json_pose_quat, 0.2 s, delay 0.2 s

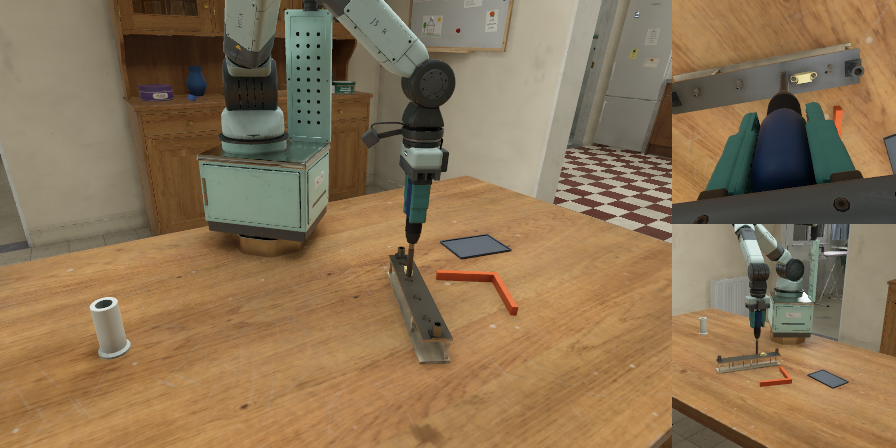R 191 364 193, 0 0 -100, -95 -31 0, 36. Camera 911 387 472, -89 -21 -40, -24 97 2
{"arm": {"position": [0.191, 0.364, 0.193], "rotation": [0.001, 0.809, -0.588, 0.000], "gripper": 0.036}}

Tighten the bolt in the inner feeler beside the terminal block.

{"arm": {"position": [0.191, 0.362, 0.192], "rotation": [-0.001, 0.809, -0.588, 0.000], "gripper": 0.001}}
